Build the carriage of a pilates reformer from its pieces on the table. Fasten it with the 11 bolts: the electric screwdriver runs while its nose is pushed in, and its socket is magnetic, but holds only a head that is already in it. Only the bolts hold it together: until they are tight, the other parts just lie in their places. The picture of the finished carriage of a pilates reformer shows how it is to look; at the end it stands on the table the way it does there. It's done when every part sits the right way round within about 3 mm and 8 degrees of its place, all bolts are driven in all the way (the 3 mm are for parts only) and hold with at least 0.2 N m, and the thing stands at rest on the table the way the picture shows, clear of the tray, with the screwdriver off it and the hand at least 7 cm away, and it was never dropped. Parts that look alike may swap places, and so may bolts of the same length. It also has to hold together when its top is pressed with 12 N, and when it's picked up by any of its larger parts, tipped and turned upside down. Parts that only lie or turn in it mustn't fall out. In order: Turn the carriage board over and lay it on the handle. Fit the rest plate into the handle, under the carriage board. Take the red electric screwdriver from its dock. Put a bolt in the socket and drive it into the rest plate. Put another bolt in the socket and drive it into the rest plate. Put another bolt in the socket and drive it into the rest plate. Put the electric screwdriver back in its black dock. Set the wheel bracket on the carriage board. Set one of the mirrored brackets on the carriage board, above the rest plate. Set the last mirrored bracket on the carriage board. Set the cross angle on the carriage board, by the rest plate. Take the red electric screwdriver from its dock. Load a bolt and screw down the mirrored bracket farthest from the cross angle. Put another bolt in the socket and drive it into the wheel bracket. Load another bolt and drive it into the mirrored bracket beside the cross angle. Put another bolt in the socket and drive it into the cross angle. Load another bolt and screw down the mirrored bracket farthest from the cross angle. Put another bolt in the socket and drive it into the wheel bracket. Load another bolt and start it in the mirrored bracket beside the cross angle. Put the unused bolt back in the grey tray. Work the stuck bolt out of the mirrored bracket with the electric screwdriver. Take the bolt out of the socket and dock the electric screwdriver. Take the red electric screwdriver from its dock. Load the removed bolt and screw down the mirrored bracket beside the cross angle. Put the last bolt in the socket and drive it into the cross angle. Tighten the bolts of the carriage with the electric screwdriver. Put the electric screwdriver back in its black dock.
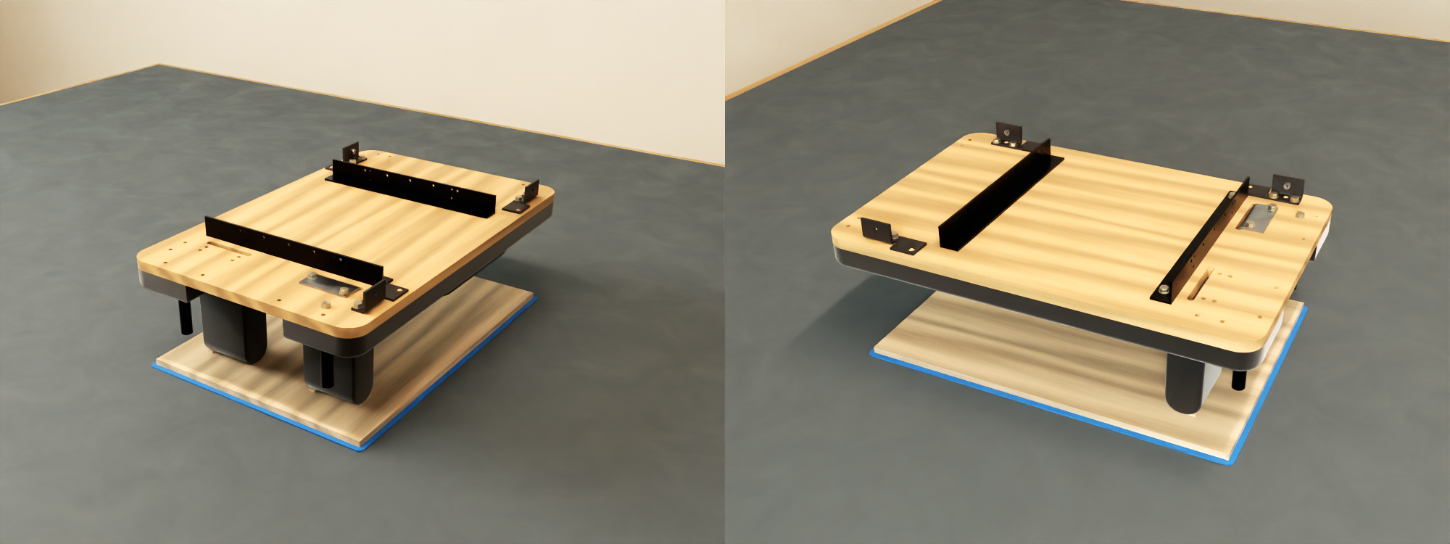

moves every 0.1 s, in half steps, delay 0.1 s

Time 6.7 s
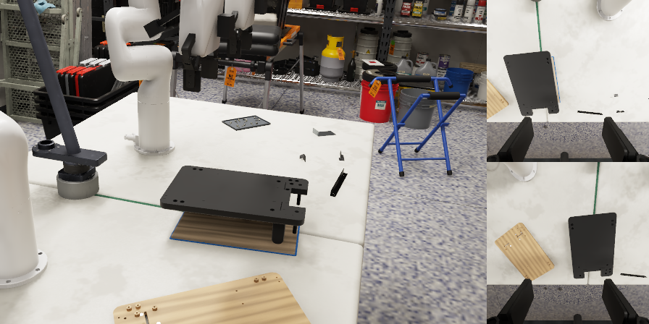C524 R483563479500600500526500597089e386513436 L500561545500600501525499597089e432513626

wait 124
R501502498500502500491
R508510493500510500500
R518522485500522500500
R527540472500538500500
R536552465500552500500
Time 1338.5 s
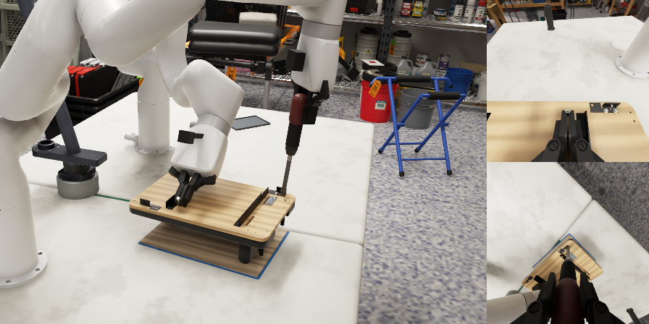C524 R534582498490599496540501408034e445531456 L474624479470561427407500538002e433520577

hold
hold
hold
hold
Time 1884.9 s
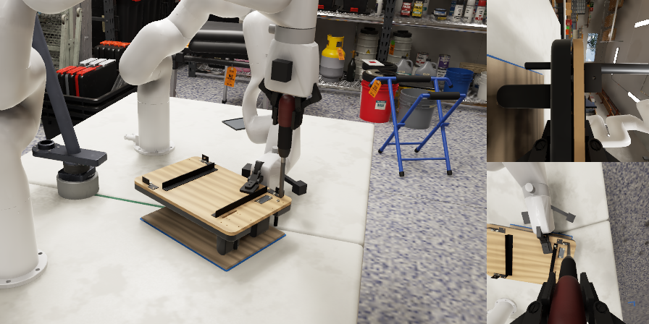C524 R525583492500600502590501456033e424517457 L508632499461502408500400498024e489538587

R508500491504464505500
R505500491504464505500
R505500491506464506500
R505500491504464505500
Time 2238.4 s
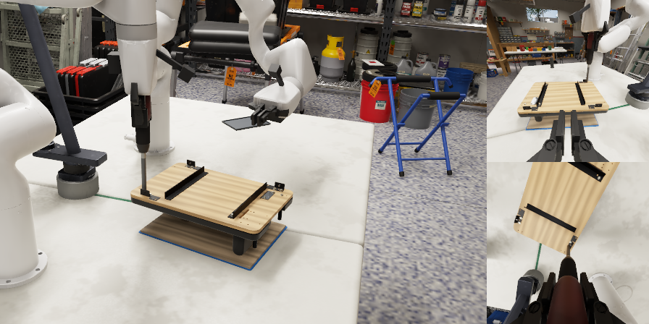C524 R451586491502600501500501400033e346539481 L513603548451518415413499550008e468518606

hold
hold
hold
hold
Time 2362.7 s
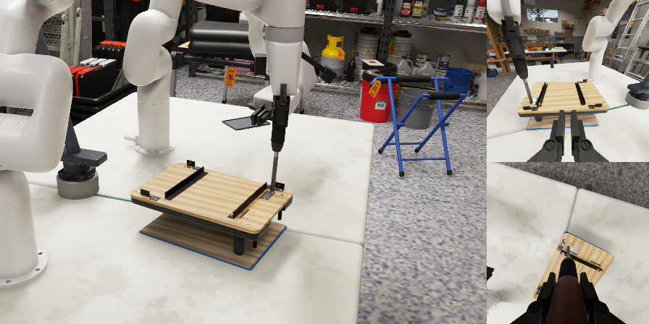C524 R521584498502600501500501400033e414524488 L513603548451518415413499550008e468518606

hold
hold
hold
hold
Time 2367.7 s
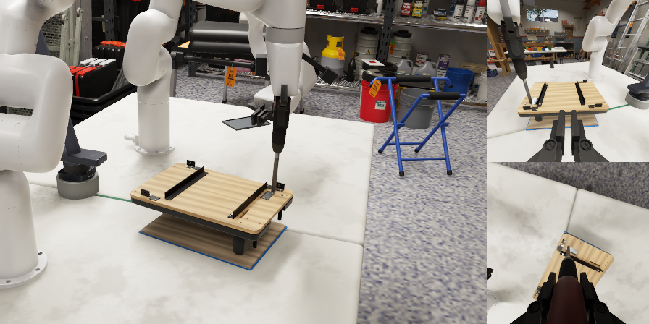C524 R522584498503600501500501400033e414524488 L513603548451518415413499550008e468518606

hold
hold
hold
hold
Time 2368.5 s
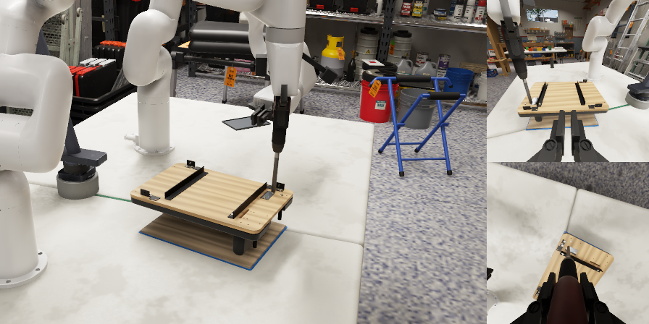C524 R522584498503600501500501400033e414524488 L513603548451518415413499550008e468518606

hold
hold
hold
hold
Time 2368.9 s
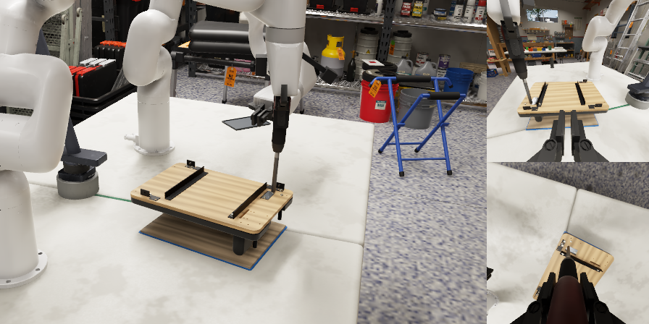C524 R522585498503600501500501400033e414524488 L513603548451518415413499550008e468518606

hold
R499500502
hold
hold
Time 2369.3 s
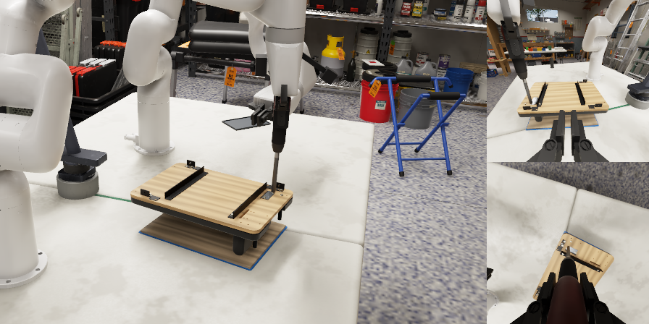C524 R522584498503600501500501400033e414524489 L513603548451518415413499550008e468518606

R500502500
hold
hold
hold
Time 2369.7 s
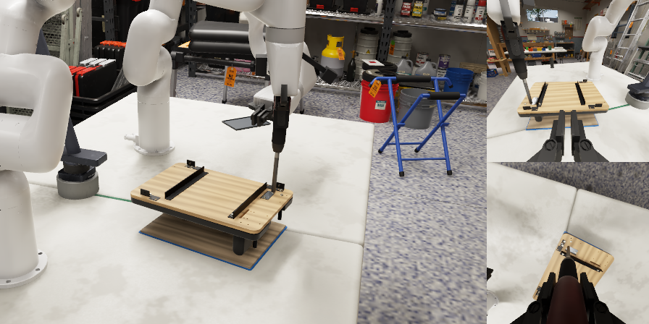C524 R522585498503600501500501400033e414524489 L513603548451518415413499550008e468518606

hold
hold
hold
hold
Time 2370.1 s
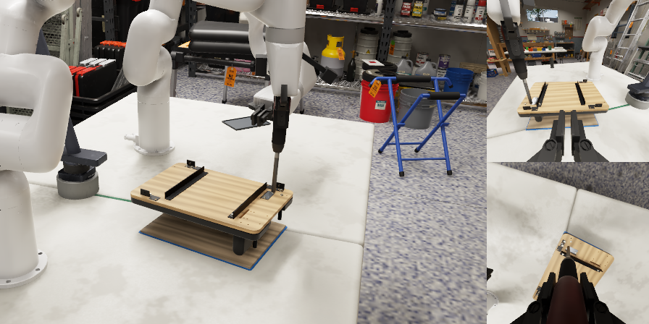C524 R522585498503600501500501400033e414524489 L513603548451518415413499550008e468518606

hold
hold
hold
hold
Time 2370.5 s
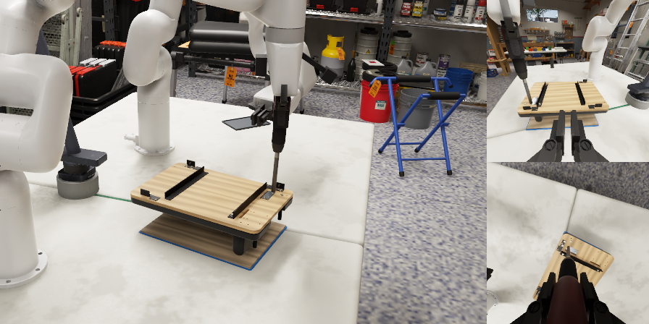C524 R522585498503600501500501400033e414524489 L513603548451518415413499550008e468518606

hold
hold
hold
hold
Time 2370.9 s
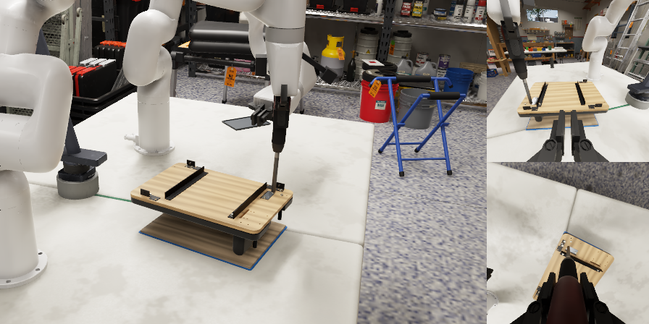C524 R522585498503600501500501400033e414524489 L513603548451518415413499550008e468518606

hold
hold
hold
hold
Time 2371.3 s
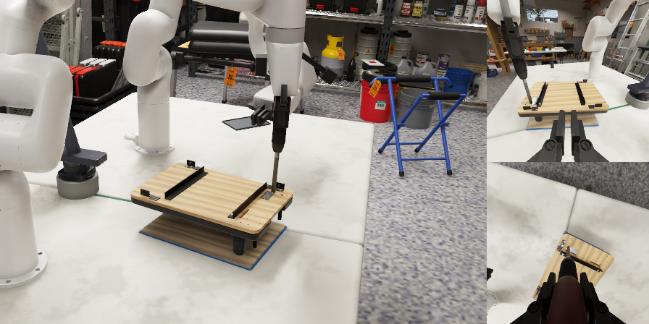C524 R522585498503600501500501400033e414524489 L513603548451518415413499550008e468518606

hold
hold
hold
hold
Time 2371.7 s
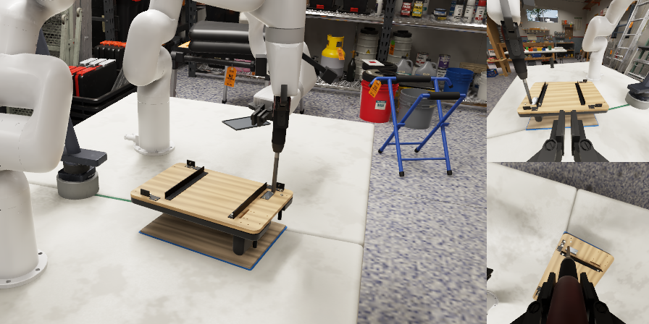C524 R522585498503600501500501400033e414524489 L513603548451518415413499550008e468518606

hold
hold
hold
R499500502
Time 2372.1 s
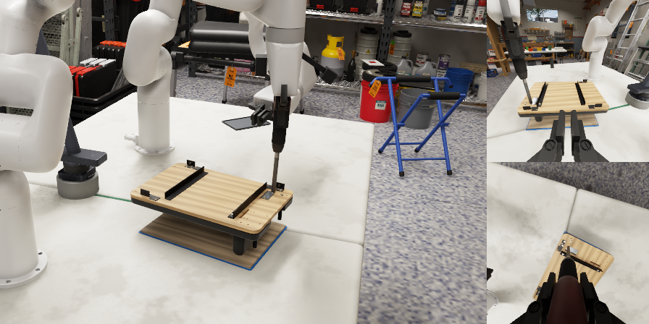C524 R522584498503600501500501400033e414524489 L513603548451518415413499550008e468518606

R497498501500502500500
R497498501500514500500
R500498500500530500500
R500498500499542502500
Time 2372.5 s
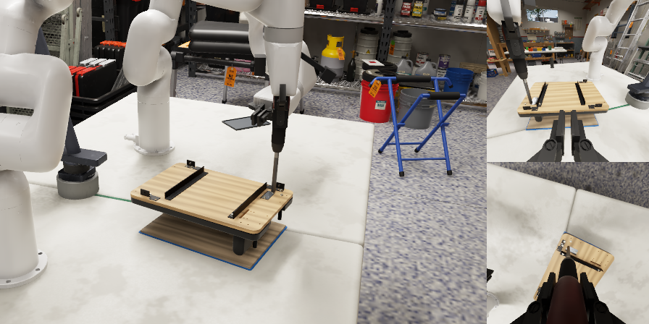C524 R521584498503600500493501400033e413524490 L513603548451518415413499550008e468518606

R500498500499546502500
R500498500500548500500
R500498500500548500500
R502498501500548500500
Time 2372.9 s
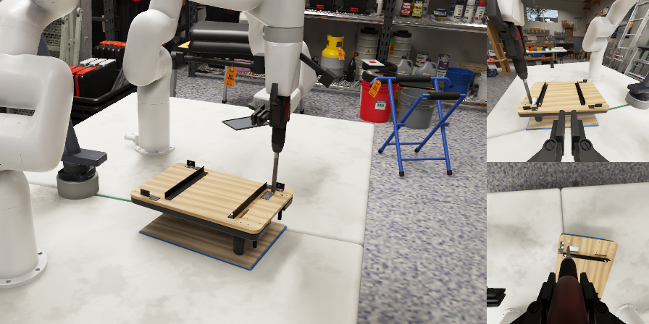C524 R521585498503600499456501410033e413527493 L513603548451518415413499550008e468518606

R502498501499546502500
R501498498500544500500
R501498498500546500500
R501498498500546500500
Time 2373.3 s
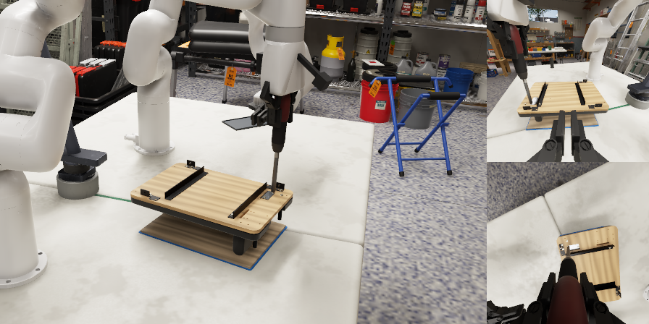C524 R521584499503600498432500427033e414530497 L513603548451518415413499550008e468518606

R500498500500544500500
R500498500500538500500
R500498500500534500500
R500498500500522500500
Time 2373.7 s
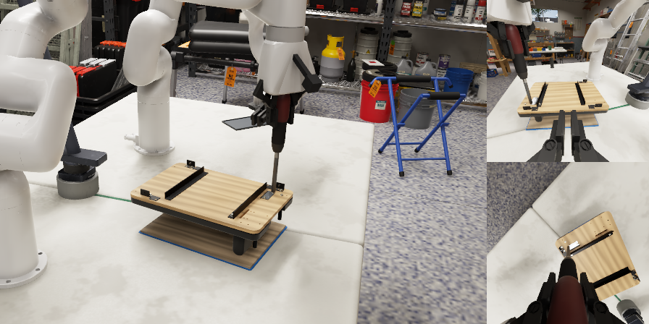C524 R522584499502600497411500454033e415532499 L513603548451518415413499550008e468518606

hold
hold
R500498500500500500500
hold
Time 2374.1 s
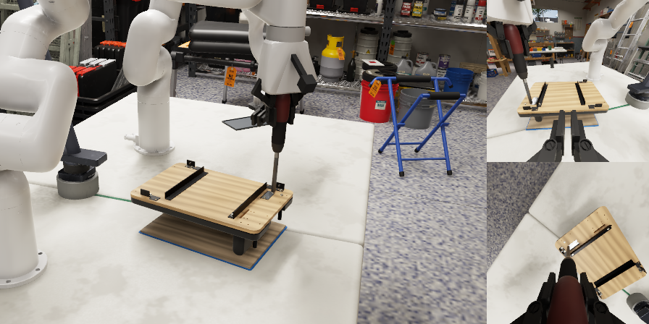C524 R522584499502600497410500457033e415532500 L513603548451518415413499550008e468518606

hold
hold
hold
hold
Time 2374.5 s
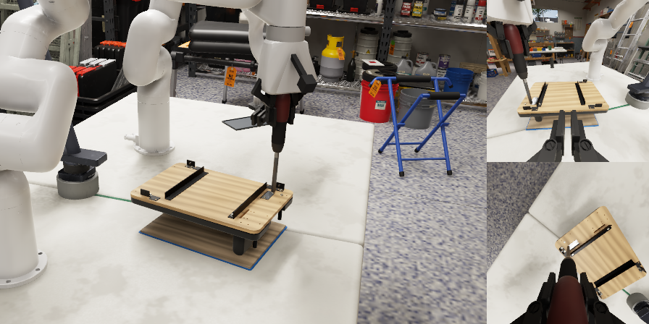C524 R521584499502600497409500458033e415532500 L513603548451518415413499550008e468518606

hold
hold
hold
hold
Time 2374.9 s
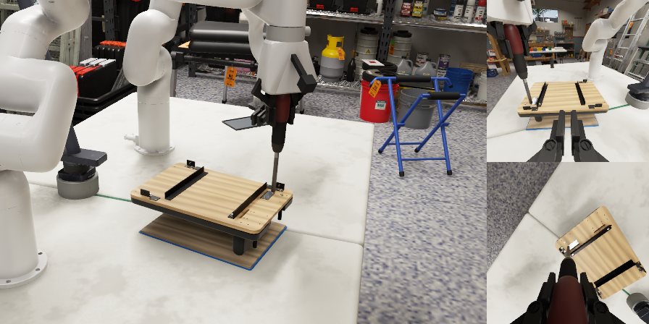C524 R521584499502600497409500458033e415532499 L513603548451518415413499550008e468518606

hold
hold
hold
hold
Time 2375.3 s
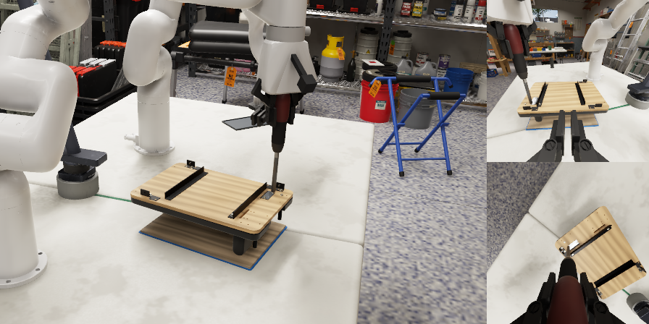C524 R521584499502600497409500458033e415532499 L513603548451518415413499550008e468518606

hold
hold
hold
hold
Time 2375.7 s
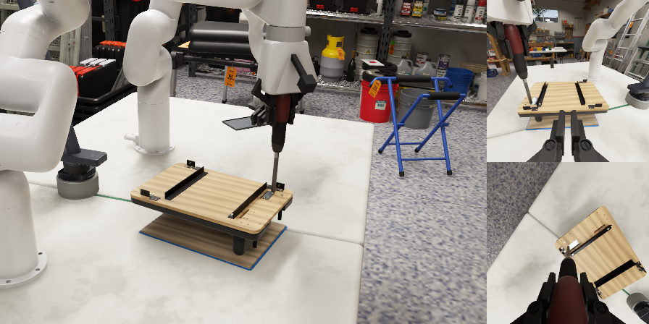C524 R521584499502600497409500458033e415532499 L513603548451518415413499550008e468518606

hold
hold
hold
hold
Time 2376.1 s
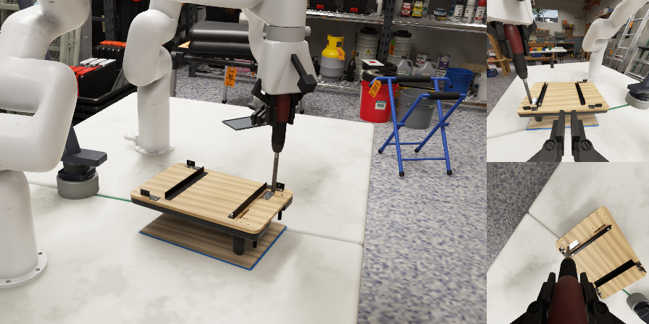C524 R521584499502600497409500458033e415532499 L513603548451518415413499550008e468518606

hold
hold
hold
R500500500
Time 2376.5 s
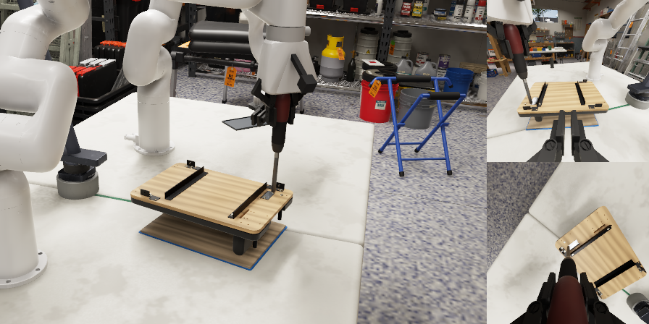C524 R521584499502600497409500458033e415532499 L513603548451518415413499550008e468518606

hold
R499500502
R498500503
R499502502
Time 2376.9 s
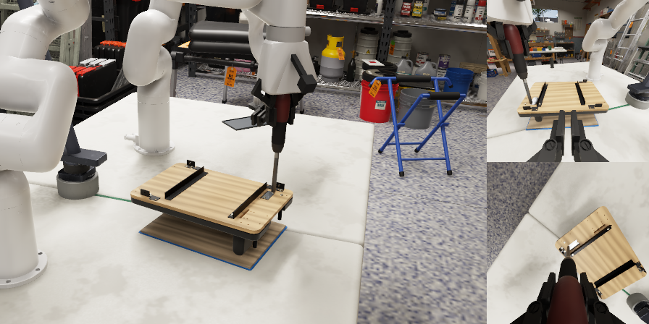C524 R521584499502600497409500458033e415532500 L513603548451518415413499550008e468518606

hold
R500504500502486501500
R500504500500468500500
R500502500500456500500
